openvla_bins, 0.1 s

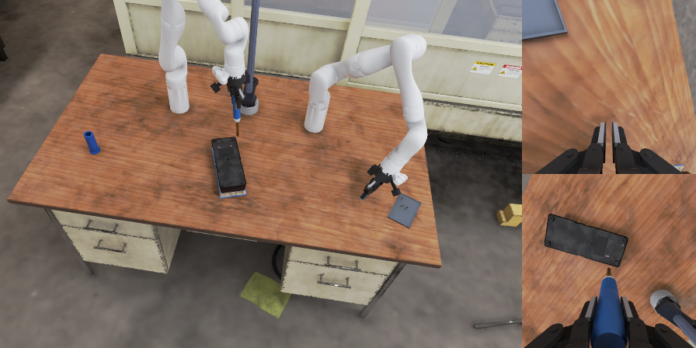R -98 -286 1597, -2 62 79, -47 -70 54, 30. L 425 83 1652, -45 70 55, -63 19 -75, 7. Camera 2151, 5 -61 -79

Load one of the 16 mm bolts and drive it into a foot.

126 127 132 127 128 129 1 136 128 129 138 112 112 26
